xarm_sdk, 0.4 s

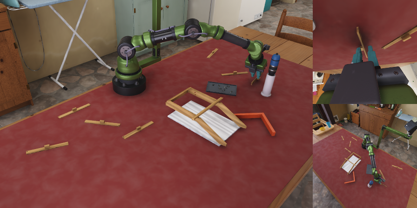R 402 529 36, -7 49 -87, -99 -15 -1, 20. Camera 985 -755 771, -59 56 -58, 69 73 1
arm.set_servo_cartesian([402.4, 529.0, 36.2, -179.7, 29.8, -81.0])
arm.set_gripper_position(180)

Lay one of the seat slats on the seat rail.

arm.set_servo_cartesian([389.1, 527.3, 29.6, -179.6, 29.8, -81.0])
